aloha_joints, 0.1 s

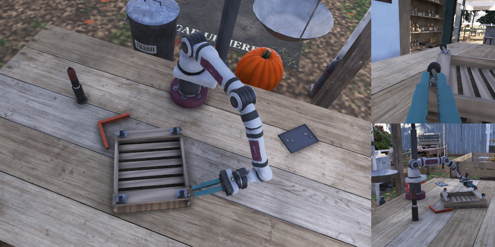R joints -50 82 60 -118 119 -76, 462 182 88, 58 -81 -4, -81 -58 -2, 10. Camera 806 200 986, -54 -13 -83, -33 94 7
[-0.868, 1.435, 1.044, -2.058, 2.082, -1.326, 0.13]

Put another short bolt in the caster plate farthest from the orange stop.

[-0.909, 1.411, 1.025, -2.005, 2.133, -1.282, 0.13]
